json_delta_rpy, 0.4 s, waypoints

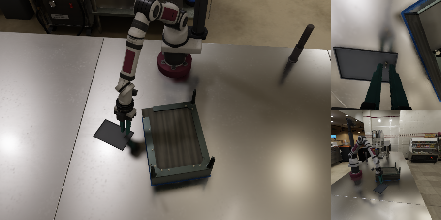R 413 -181 39, 20 -8 -98, 37 93 0, 13. Camera 981 36 1108, -54 -5 -84, -8 100 0

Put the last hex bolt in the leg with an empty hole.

{"arm": {"position": {"x": -0.1, "y": 0.4, "z": -22.4}, "rotation": {"roll": 0.1, "pitch": 0.1, "yaw": -0.8}}}
